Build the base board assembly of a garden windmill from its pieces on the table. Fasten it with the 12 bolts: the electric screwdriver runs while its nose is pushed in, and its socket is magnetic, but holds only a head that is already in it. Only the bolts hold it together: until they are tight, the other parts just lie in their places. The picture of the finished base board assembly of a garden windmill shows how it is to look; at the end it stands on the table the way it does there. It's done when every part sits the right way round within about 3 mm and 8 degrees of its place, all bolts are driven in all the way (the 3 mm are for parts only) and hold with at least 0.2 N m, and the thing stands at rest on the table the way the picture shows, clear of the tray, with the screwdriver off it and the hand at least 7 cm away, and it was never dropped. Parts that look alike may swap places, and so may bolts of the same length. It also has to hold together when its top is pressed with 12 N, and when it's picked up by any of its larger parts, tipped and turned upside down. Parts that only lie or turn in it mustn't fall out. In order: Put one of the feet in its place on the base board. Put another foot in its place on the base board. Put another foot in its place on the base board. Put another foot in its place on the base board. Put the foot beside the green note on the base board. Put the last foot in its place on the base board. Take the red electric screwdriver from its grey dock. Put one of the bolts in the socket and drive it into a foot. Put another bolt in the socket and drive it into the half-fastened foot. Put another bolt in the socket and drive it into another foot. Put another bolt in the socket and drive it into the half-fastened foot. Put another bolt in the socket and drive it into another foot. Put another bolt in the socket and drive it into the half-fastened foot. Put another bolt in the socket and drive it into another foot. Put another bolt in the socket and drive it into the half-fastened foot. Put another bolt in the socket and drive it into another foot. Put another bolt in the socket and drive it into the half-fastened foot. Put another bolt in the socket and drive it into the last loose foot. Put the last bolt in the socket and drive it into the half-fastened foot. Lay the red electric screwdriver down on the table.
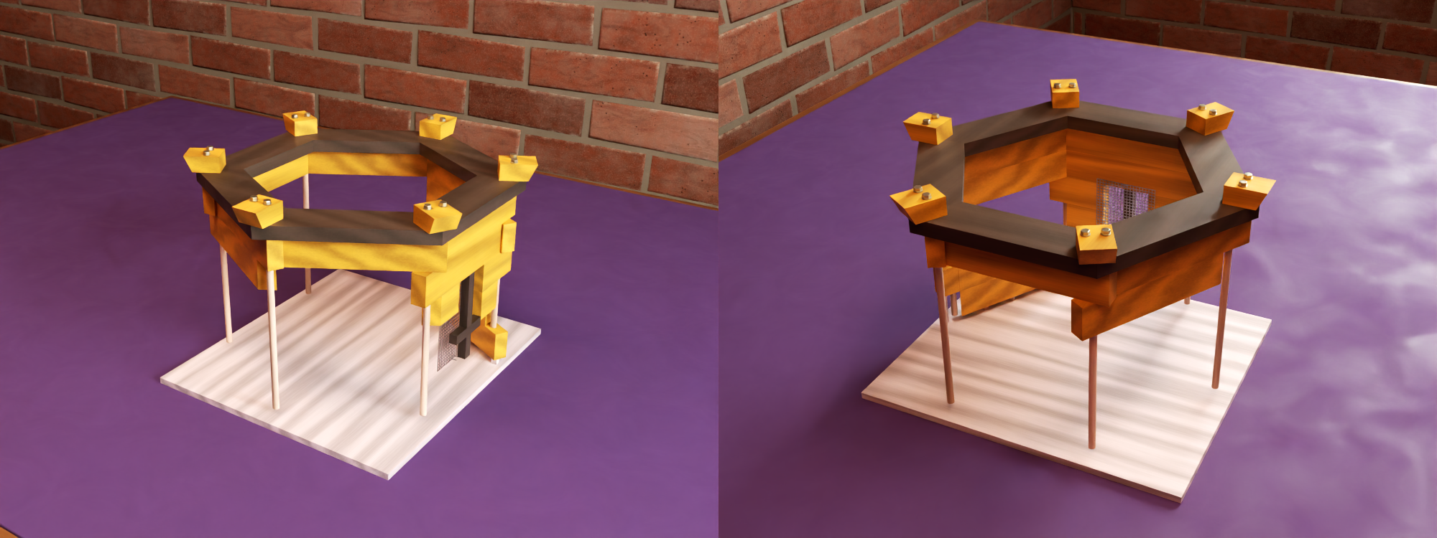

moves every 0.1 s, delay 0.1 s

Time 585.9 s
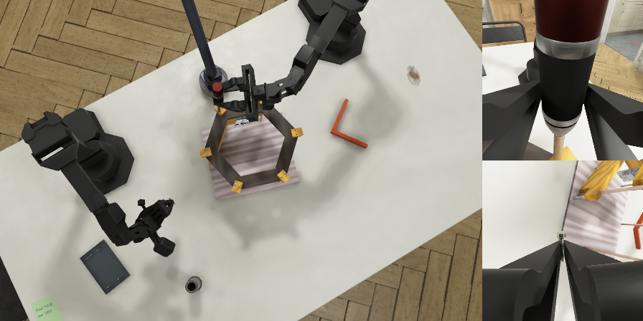C579 R454821277551568553561428534002 L484777341404527488488502599030

R517466555534516510500
R515464556534514511500
R512464556535512513500 L500509501
R510464554536511514500
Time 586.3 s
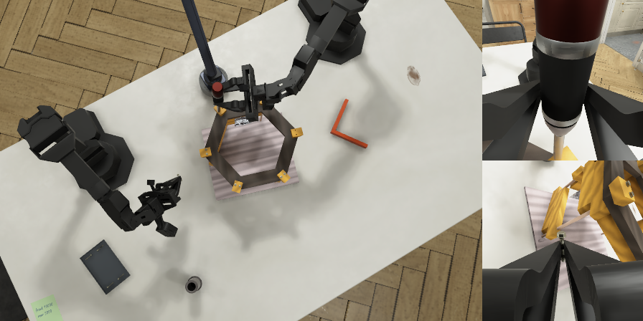C579 R459812294554551566573433492002 L484777341404527488488503599030

R506463555537509516500
R503460556538507517500 L501509501
R500459557538505519500
R498459556536503519500
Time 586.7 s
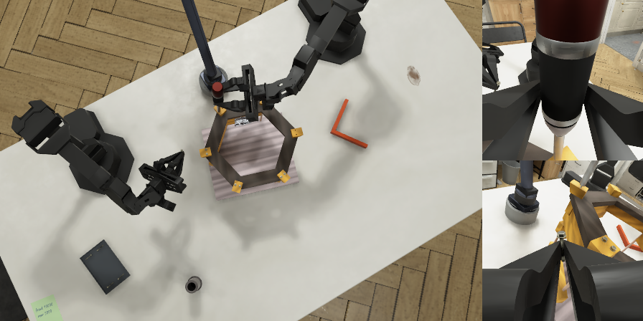C579 R462801311554532578582461459002 L484777341404527488488503599030

R499464550530501517500 L500509500
R502471544523500512500
R506477533514500506500
R508481524
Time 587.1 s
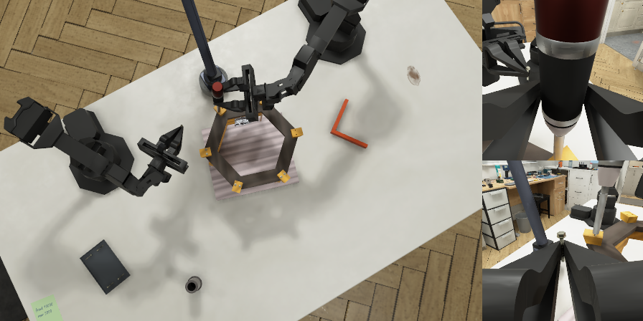C579 R462792327550515585587494450002 L484777341404527488488503599030

R506486514
R504489507
hold
hold
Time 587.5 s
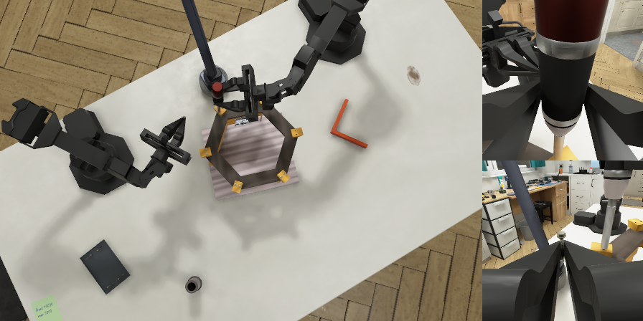C579 R464790332550513586587498450002 L484777341404527488488503599030

R501491501500500497500
hold
hold
hold
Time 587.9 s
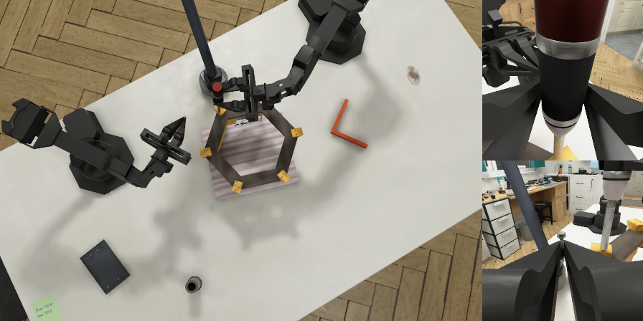C579 R464790332550513586587498450002 L484777341404527488488503599030

hold
L500508501
hold
hold
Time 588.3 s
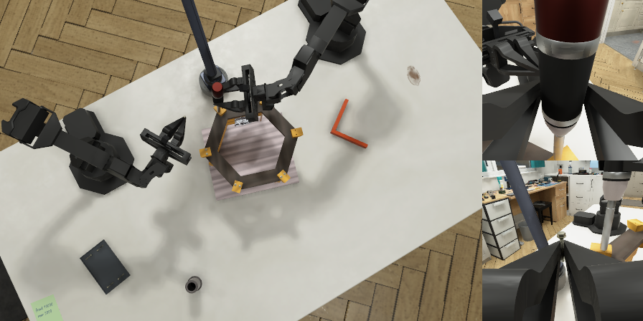C579 R464790332550513586587498450002 L484778341404527488488503599030

hold
hold
hold
hold
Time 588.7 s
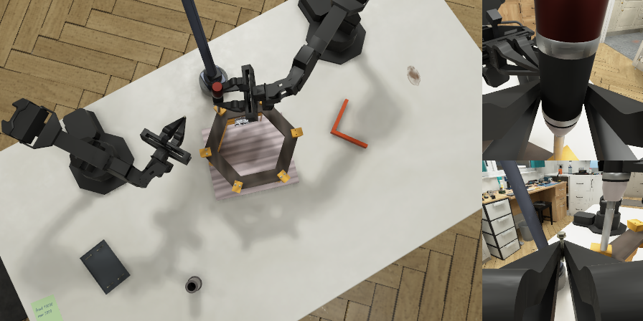C579 R464790332550513586587498450002 L484778341404527488488503599030

hold
hold
hold
L500508500
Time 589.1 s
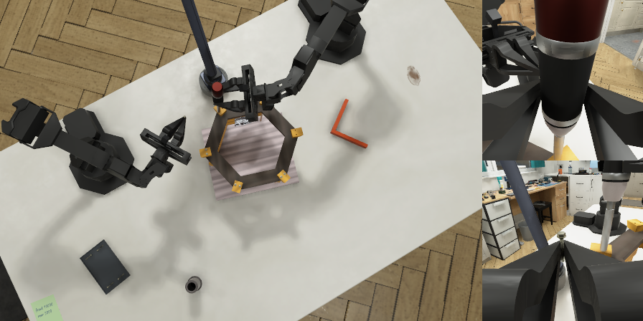C579 R464790332550513586587498450002 L484778341404527488488503599030

hold
hold
hold
hold
